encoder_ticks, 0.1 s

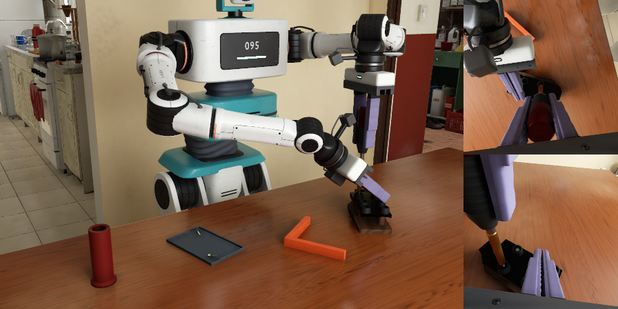R joints 70 25 -86 80 -81 36 -34, 559 71 75, 21 75 -63, 96 -26 0, 2. L joints 94 21 -84 85 -87 98 140, 492 72 193, 0 0 -100, -97 26 0, 32. Torso joints 319. Base. Camera 1189 -802 480, -78 55 -29, 58 82 0
2839,2334,1070,2957,1121,2457,1659,2,3122,2283,1092,3011,1062,3162,3635,32,319,0,0,2048

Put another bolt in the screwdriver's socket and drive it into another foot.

2837,2328,1065,2948,1118,2459,1659,6,3120,2282,1091,3007,1061,3160,3632,22,318,0,0,2048
